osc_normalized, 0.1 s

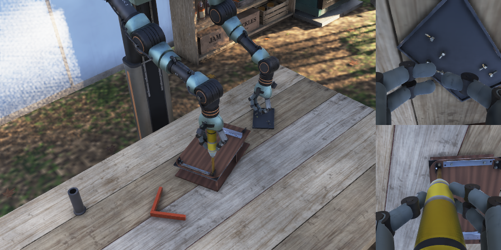R 627 -196 974, -1 1 -100, -93 -37 0, 24, tips 0 -21 145, 12 21 146, -12 20 146. L 434 241 789, -5 -18 -98, 100 -4 -4, 6, tips 0 12 129, 12 -11 131, -12 -11 130. Base. Camera 1531 -920 2012, -64 44 -63, 62 78 -8

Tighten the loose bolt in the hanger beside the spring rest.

[0.005, -0.002, 0.018, 0.000, 0.000, 0.000, 0.85, 0.000, 0.000, 0.000, 0.000, 0.000, 0.000, 0.000, 0.000, 0.000, 0.000, 0.000, 0.000, 0.000, 0.000, 0.000, 0.91, 0.000, 0.000, 0.000, 0.000, 0.000, 0.000, 0.000, 0.000, 0.000, 0.000, 0.000, 0.000]
